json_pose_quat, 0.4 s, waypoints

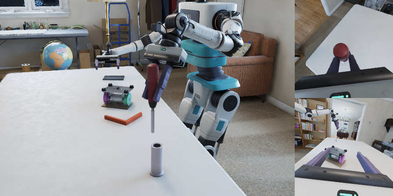R 568 -180 171, 26 96 -8, 96 -26 0, 112. L 643 628 269, 48 30 -82, 54 -84 0, 30. Base. Camera 981 1400 572, -36 -87 -34, -92 39 0
{"right": {"position": [0.568, -0.180, 0.171], "rotation": [0.412, -0.585, -0.445, -0.538], "gripper": 0.112}, "left": {"position": [0.643, 0.628, 0.269], "rotation": [0.083, -0.917, -0.267, -0.285], "gripper": 0.030}, "base": [0.000, 0.000, 0.000]}

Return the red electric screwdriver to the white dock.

{"right": {"position": [0.568, -0.180, 0.172]}, "left": {"position": [0.642, 0.663, 0.261], "rotation": [0.094, -0.908, -0.290, -0.288], "gripper": 0.000}}
